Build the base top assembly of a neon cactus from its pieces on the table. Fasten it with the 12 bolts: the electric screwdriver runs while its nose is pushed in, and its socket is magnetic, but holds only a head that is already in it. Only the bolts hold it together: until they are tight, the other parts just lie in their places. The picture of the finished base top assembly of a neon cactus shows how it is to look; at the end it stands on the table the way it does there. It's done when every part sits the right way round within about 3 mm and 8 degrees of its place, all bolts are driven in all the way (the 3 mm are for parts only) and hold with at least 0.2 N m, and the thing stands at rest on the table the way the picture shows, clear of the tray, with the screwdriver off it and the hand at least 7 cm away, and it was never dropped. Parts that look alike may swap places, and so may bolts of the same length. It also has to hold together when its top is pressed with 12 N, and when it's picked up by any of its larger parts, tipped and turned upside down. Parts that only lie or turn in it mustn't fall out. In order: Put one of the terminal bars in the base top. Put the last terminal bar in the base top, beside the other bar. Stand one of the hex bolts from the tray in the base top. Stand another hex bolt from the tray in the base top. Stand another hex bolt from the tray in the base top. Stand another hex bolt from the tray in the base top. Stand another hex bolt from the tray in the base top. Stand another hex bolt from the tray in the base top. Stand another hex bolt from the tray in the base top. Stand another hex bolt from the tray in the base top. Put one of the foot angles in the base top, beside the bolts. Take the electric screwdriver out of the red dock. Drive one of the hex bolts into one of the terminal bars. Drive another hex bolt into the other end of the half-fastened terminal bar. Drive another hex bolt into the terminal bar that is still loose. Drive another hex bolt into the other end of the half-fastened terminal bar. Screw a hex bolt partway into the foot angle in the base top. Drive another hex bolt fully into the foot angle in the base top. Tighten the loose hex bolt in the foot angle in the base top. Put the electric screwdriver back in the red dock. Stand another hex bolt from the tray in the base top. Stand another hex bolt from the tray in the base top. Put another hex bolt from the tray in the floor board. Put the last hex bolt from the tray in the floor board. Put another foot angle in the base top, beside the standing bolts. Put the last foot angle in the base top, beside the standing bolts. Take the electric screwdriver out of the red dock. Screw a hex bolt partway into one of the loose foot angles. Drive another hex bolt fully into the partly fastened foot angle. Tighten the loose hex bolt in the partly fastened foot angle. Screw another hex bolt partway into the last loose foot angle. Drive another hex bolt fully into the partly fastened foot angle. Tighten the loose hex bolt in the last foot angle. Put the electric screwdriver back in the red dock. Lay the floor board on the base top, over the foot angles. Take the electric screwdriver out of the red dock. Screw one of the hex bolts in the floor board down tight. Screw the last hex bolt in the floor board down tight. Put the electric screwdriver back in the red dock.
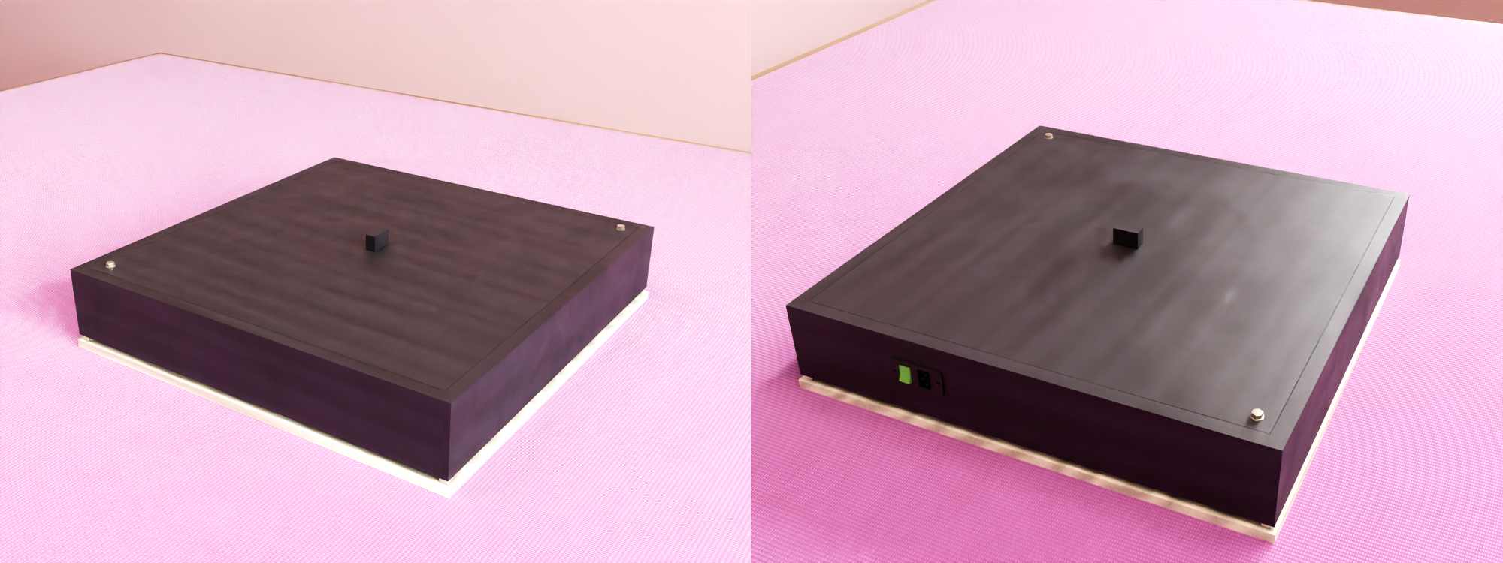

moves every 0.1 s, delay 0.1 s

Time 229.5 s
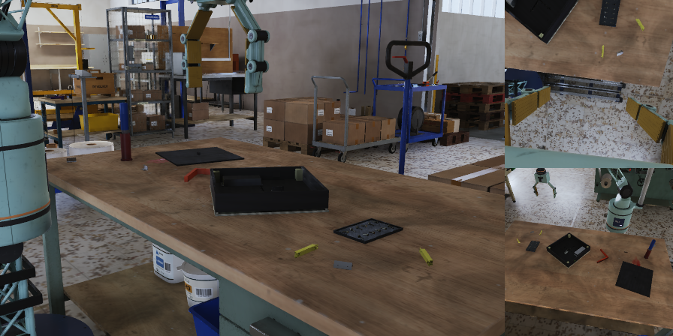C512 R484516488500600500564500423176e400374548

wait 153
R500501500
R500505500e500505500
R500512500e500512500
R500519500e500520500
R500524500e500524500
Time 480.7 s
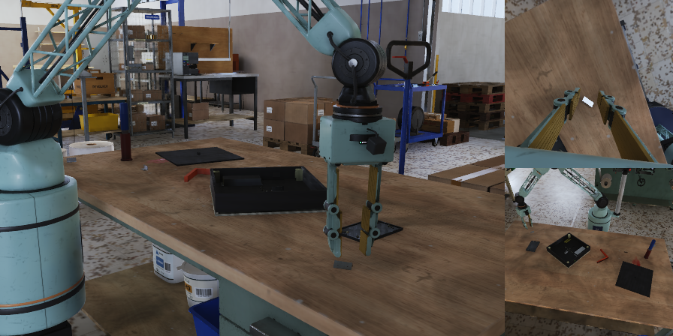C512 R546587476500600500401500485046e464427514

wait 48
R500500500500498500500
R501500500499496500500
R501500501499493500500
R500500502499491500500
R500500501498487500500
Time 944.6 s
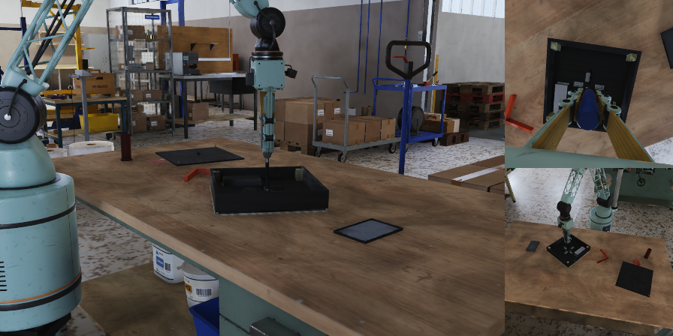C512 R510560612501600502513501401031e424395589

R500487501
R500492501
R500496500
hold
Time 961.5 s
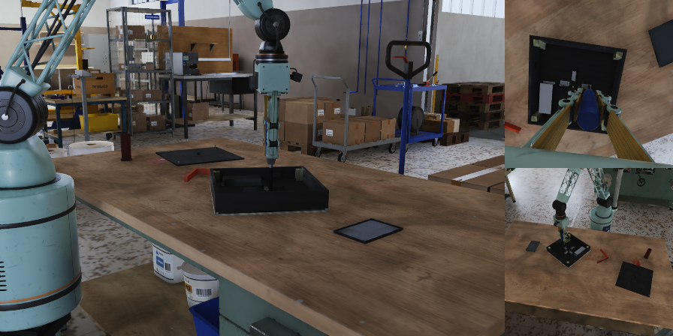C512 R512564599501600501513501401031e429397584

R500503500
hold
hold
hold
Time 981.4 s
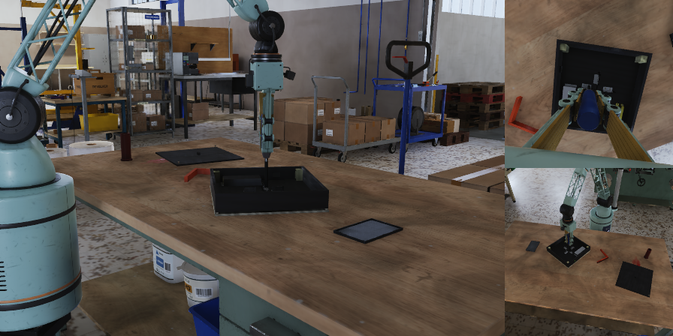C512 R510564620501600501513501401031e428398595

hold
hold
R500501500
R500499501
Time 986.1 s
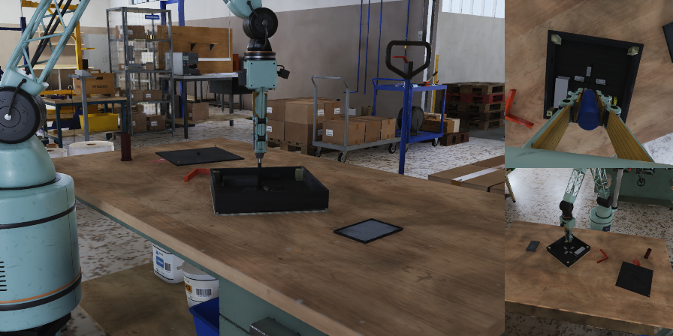C512 R504563611500600501513501401031e423395590

R499504499
R499504500
R500504500
R500505500
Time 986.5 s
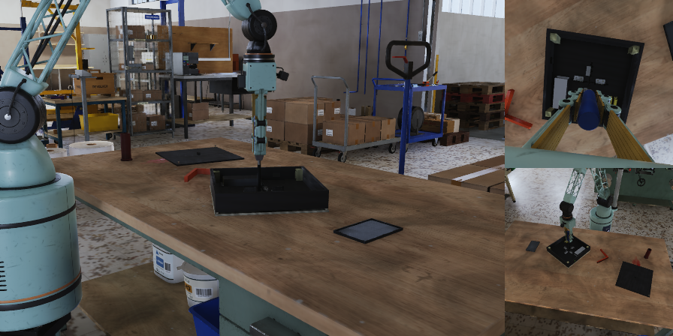C512 R504564611501600501513501401031e424395590

R500504500
hold
hold
R499500500
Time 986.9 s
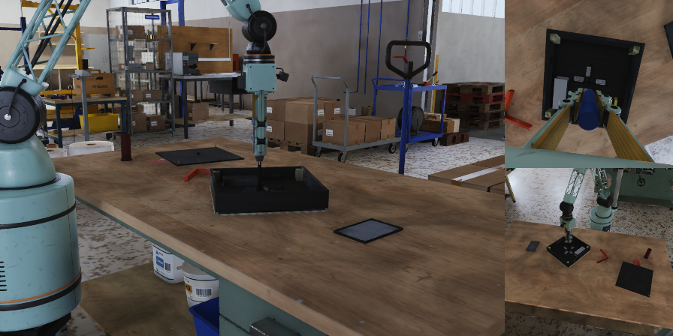C512 R504565611501600501513501401031e424395590

R500494501
R499487501
R500481500
R500480500
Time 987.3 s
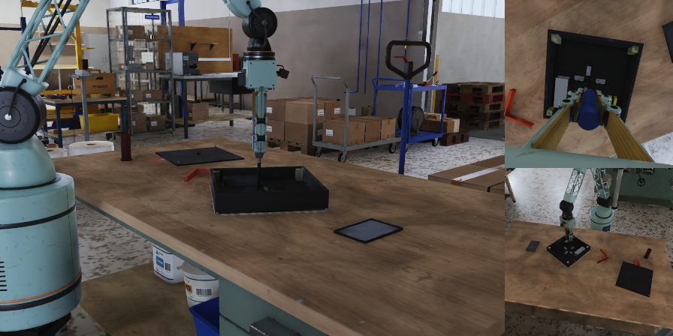C512 R504560611501600501513501401031e421393589

R500484500
R500490500
R500494500
hold
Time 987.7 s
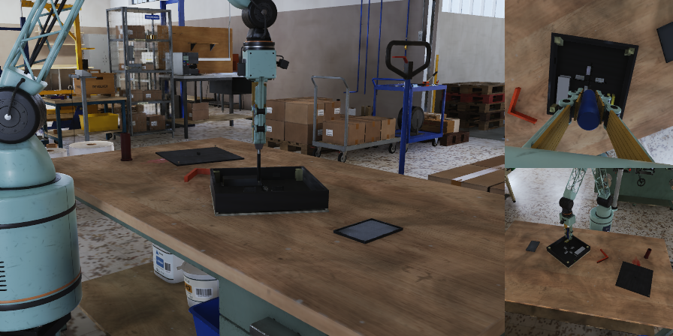C512 R504555611500600501513501401031e418392589

hold
hold
hold
hold
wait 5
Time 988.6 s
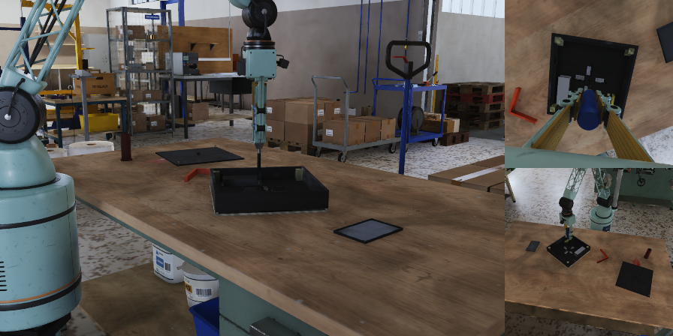C512 R504555611500600501513501401031e418392589

hold
R501499501
R503499508
R506500516
R509500524
R510501528
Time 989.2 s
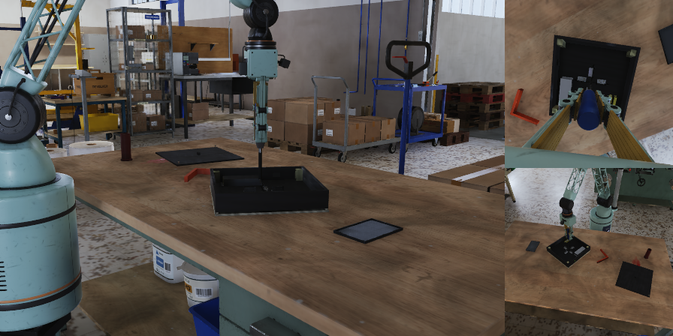C512 R506555616500600500513500401031e421393592

R508505524
R506509516
R503511507
R501509502
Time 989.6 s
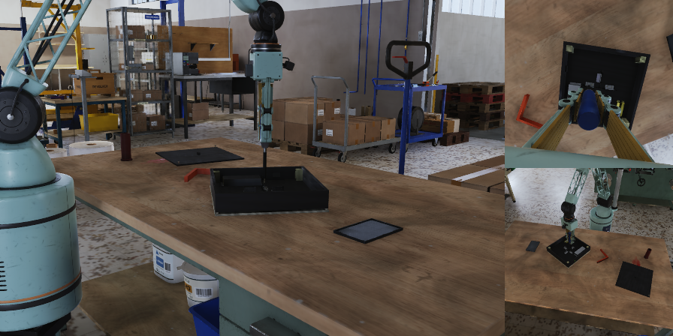C512 R509558625500600500513500401031e425397597

R500504499
hold
hold
R500499500
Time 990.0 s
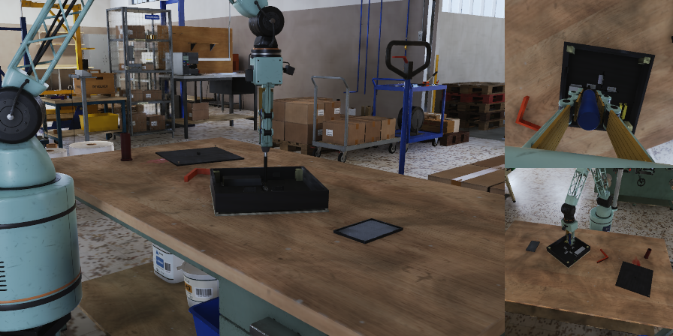C512 R509560625500600501513501401031e425397596

hold
hold
hold
hold
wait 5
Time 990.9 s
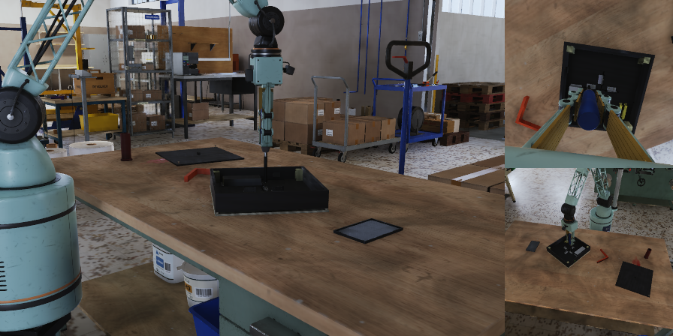C512 R509560625500600501513501401031e425397596

hold
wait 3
R500500500
R500501501
R499502501
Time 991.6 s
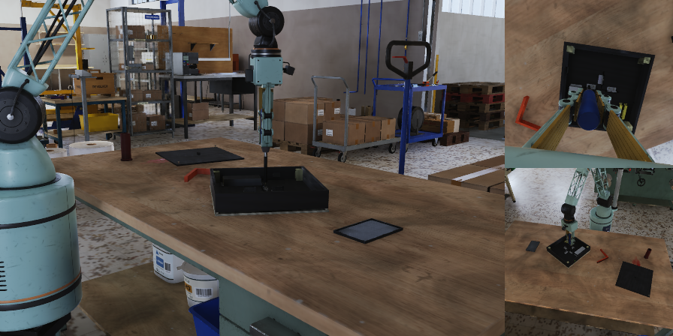C512 R509561625500600501513501401031e426397597

hold
R500500500
hold
hold
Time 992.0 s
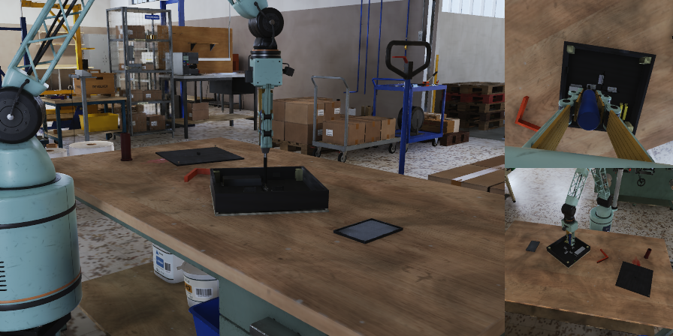C512 R509561625501600501513501401031e426397597

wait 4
R500501500
R500503500
R501503500
R500503500
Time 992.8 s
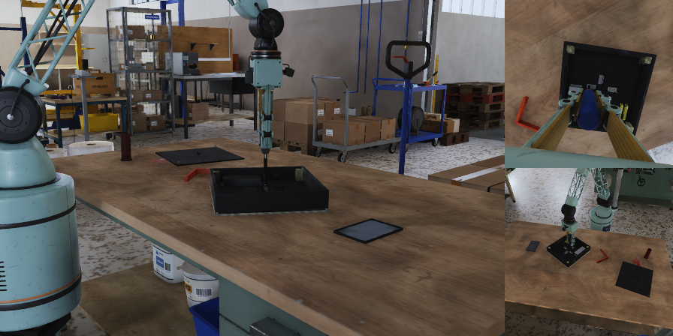C512 R509562625500600501513501401031e427398597

hold
hold
R500501500
hold
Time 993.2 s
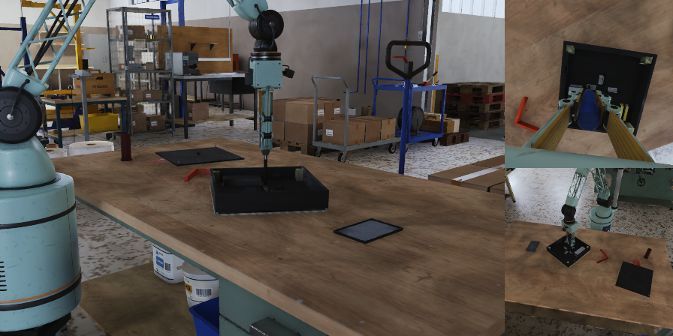C512 R509563625501600501513501401031e427398597

hold
hold
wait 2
R501501500
hold
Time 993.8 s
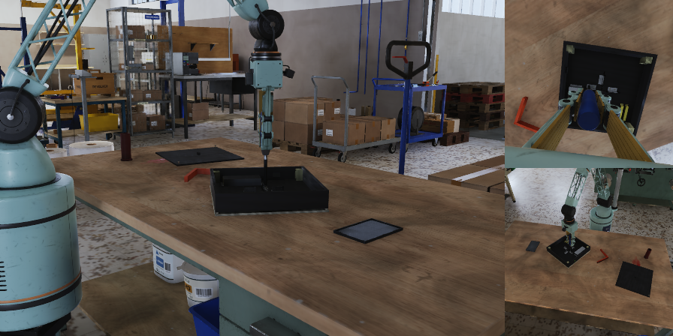C512 R509563625500600501513501401031e427398597

R500501501
R499501501
R498501500
hold
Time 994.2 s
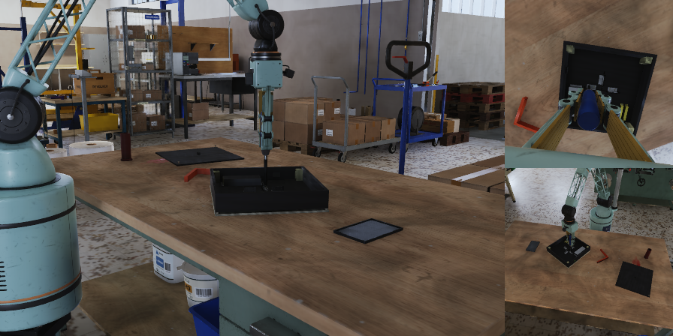C512 R509563625501600500513500401031e427398597

R499500498
R500501498
R501501499
R502500500
